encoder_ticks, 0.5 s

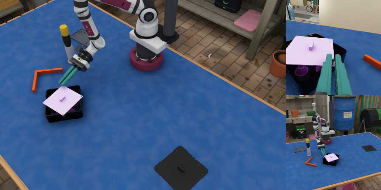R joints 36 57 136 112 98 -40, 419 -125 72, 95 6 -32, 7 -100 3, 6. Camera 776 697 961, -47 -44 -77, -68 73 0
2460,2694,3594,3325,3162,1597,6

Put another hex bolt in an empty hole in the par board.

2460,2702,3591,3324,3166,1593,0
